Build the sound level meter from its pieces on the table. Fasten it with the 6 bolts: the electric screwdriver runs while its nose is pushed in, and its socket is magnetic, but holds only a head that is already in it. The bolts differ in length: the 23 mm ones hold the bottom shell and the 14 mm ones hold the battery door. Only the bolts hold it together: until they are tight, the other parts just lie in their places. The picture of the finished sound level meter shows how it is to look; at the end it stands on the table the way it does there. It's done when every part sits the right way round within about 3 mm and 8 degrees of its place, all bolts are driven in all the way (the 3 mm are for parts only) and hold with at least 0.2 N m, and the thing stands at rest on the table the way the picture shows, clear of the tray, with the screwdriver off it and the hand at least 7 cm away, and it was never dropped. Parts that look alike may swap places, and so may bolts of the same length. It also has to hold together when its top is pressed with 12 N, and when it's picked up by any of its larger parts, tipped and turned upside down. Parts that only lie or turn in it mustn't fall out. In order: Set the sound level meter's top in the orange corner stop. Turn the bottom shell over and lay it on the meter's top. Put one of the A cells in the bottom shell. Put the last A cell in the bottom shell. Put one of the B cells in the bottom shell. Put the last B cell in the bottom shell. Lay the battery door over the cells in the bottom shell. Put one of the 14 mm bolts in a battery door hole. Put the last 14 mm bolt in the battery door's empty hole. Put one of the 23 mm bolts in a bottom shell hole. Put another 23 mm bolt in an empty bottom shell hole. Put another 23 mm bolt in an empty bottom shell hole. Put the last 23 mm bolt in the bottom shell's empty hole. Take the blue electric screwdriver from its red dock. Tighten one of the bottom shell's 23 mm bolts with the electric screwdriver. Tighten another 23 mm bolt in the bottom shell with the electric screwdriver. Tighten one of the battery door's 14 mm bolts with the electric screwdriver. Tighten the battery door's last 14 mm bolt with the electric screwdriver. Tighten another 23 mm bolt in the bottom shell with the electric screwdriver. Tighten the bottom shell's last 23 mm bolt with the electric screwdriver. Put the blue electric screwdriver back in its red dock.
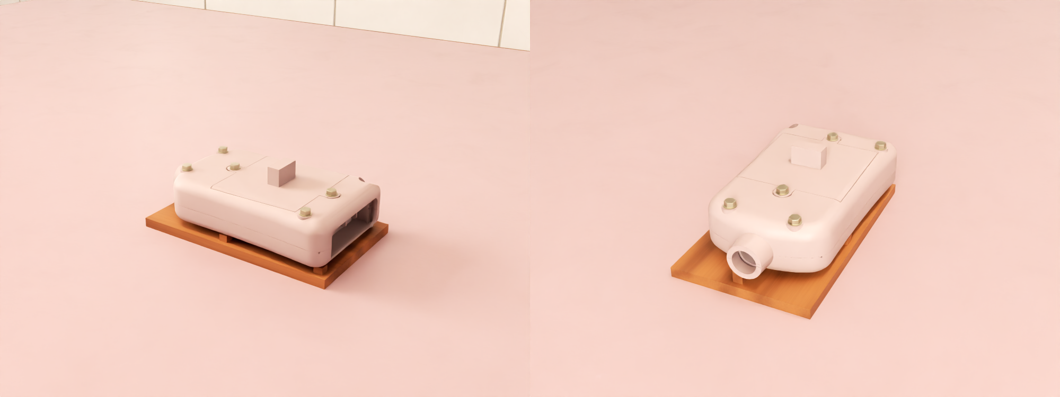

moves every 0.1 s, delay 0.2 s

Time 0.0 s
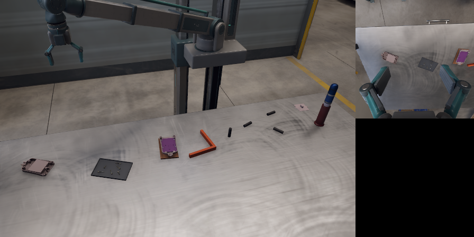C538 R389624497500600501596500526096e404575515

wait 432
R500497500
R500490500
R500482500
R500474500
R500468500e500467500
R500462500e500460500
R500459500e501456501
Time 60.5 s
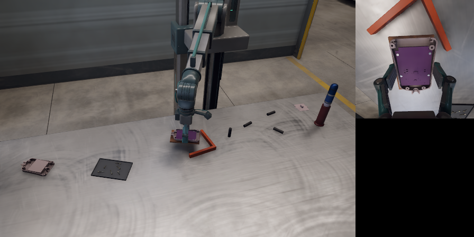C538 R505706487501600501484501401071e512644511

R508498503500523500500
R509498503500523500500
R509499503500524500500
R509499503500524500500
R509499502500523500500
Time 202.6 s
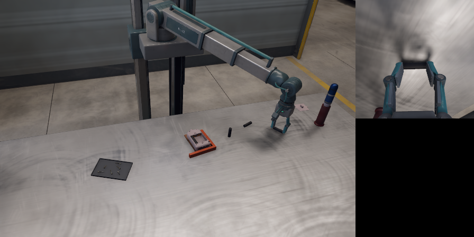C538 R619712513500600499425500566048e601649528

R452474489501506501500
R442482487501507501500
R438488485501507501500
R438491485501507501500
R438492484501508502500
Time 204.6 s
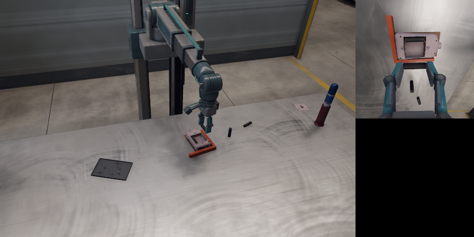C538 R522696488497600508457491590048e515637506

R499515500
hold
hold
hold
hold
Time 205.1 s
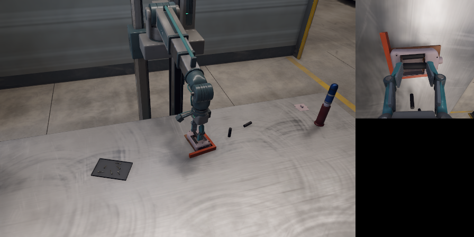C538 R518704488496600508458491591048e513642506

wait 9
R500501500
R502503500501500501500
R502506500
R502507500
R501507500501500500500
R500506500
R500505499
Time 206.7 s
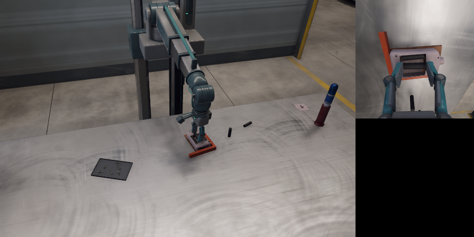C538 R519706488495599509458490590048e514644505

hold
R501501498
R501501498
R501501498499500500500
R501501499497500499500
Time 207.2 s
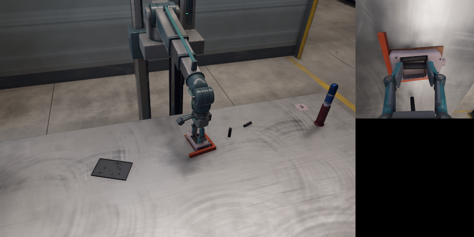C538 R519707487495599510458489590048e514646505

R500501500494500497500
R500501500492500496500
R500502500492500497500
R501502500495500498500
R501503499
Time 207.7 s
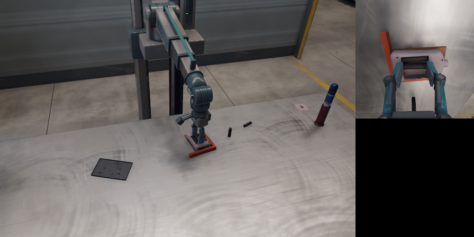C538 R519708487499600502458498591048e513646509

R501503498
hold
hold
R501503498
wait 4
R501502498500500500514
R501502498500500500512
hold
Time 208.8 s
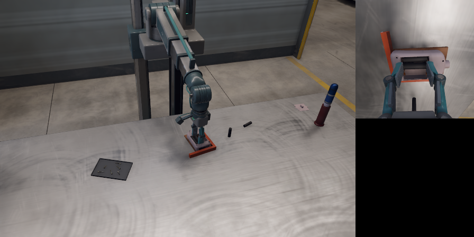C538 R519708487500600500458500591048e512646510

hold
hold
R499496500
R499490501
R500485501
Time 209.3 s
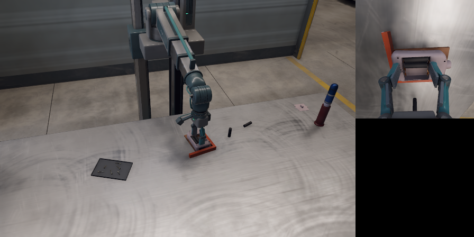C538 R520708486500600500458500591060e513646510

R500482501500500500505
R501486501
hold
hold
hold
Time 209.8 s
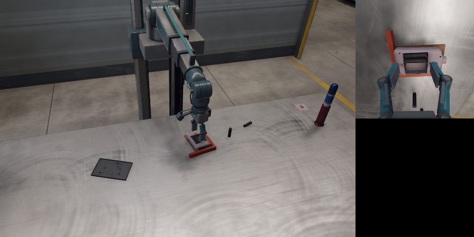C538 R520703487500600500458500591065e512641510

R500500499500500500497
hold
hold
hold
hold
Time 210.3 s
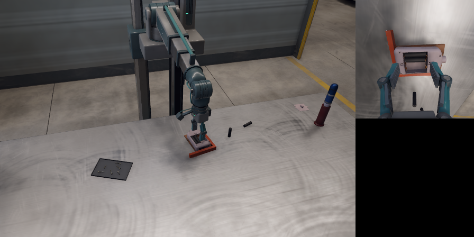C538 R520702487500600500458500591062e512641510

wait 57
R501493501500501500500
R503483502500502500500
R512476506500508500500
R522475512500514500500
R531481517500519500500
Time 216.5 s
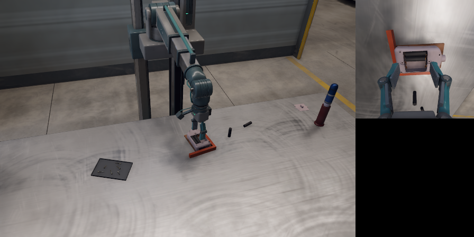C538 R520699487500600500460500592062e513637511

R535488519500522500500
R537494521500523500500
R537499521501523499500
R538501521500523499500
R539502521500523499500
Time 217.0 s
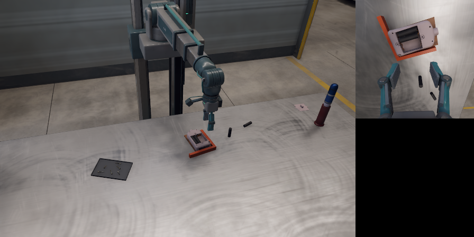C538 R534693494499600500488500599062e526633518

R539503522500523500500
R538503522501524500500
R537503522501524500500
R538503521500523499500
R538504521500523499500
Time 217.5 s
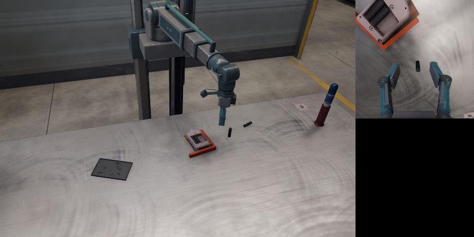C538 R550694504499600500523500597062e539634526

R537504521500523499500
R536504520500523500500
R536504520500522500500
R536506519500521500500
R534508518500520499500
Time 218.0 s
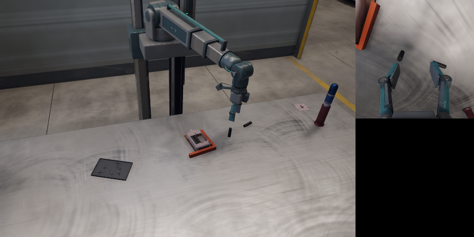C538 R566695513499600500555500584062e553635534

R531514517500519499500
R529520516500518499500
R522525512501514500500
R514527508501509500500
R506522504
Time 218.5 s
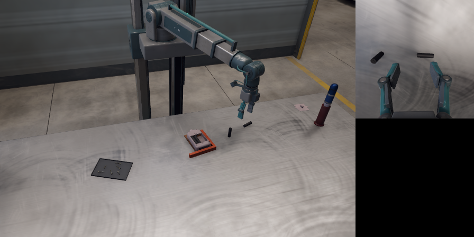C538 R580701520499600500577500564062e564641540

hold
hold
hold
R500500500
hold
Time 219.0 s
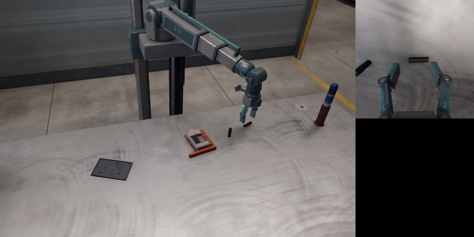C538 R582708522499600501580500560062e566646540

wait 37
R501502500
R504506501
R506511502499501500500
R506515503
R504516503
R502515502
R501511501
